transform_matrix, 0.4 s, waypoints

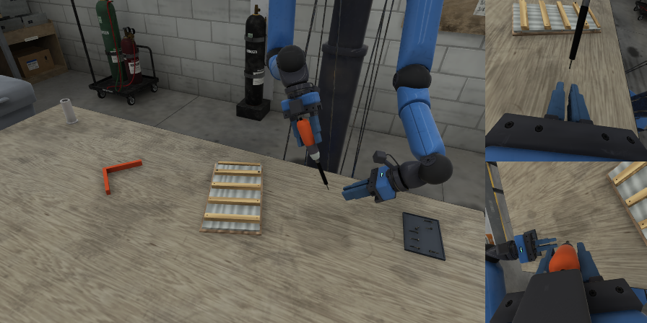R 498 36 219, 33 43 -84, 2 -89 -45, 39. L 500 169 80, 1 -78 -63, -100 -2 0, 12. Base. Camera 1239 183 665, -74 -35 -58, -43 90 1
right matrix: 0.942 0.024 0.334 0.498 -0.130 -0.893 0.431 0.036 0.309 -0.449 -0.838 0.219; gripper: 0.039
left matrix: 0.011 -1.000 0.013 0.500 -0.627 -0.017 -0.779 0.169 0.779 0.000 -0.627 0.080; gripper: 0.012
base: 0.000 0.000 0.000

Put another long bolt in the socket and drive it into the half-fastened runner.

right matrix: 0.924 0.190 0.331 0.515 0.139 -0.975 0.170 -0.062 0.356 -0.111 -0.928 0.218; gripper: 0.001
left matrix: 0.062 -0.996 0.060 0.519 -0.869 -0.083 -0.487 0.281 0.490 -0.022 -0.871 0.067
